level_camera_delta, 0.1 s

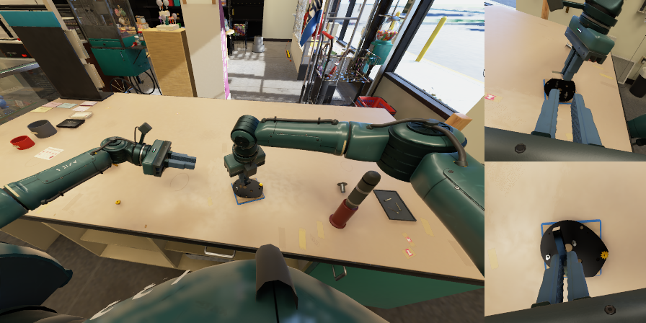R 5 432 375, -2 98 18, 90 -6 43, 7. L -156 368 380, 96 27 3, 3 -2 -100, 17. Base. Camera 504, 0 69 72, 100 0 0

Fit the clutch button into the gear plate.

R494514506486514500493 L500501501502500500500 B500500500
